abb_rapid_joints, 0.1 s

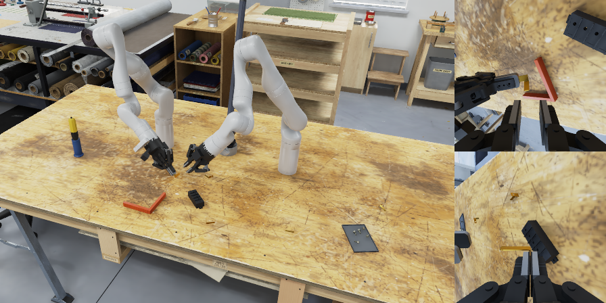R joints -25 37 -34 132 -97 27 87, 443 -112 140, 26 72 -65, 0 -67 -74, 1. L joints 51 35 46 108 -76 67 -119, 459 -17 190, 0 -65 -76, 44 68 -58, 19. Camera 1671 512 1078, -81 -25 -53, -31 95 3
T_ROB_R: MoveAbsJ [-25.4,37.1,-33.6,132.3,-96.5,26.8,86.9], vmax, fine, tool0;
T_ROB_R: g_MoveTo 0.6;
T_ROB_L: MoveAbsJ [50.9,35.4,46.0,107.8,-76.3,67.5,-119.4], vmax, fine, tool0;
T_ROB_L: g_MoveTo 19.2;

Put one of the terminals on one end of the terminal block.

T_ROB_R: g_MoveTo 0.0;
T_ROB_L: MoveAbsJ [51.2,37.1,46.5,108.0,-79.3,68.8,-126.7], vmax, fine, tool0;
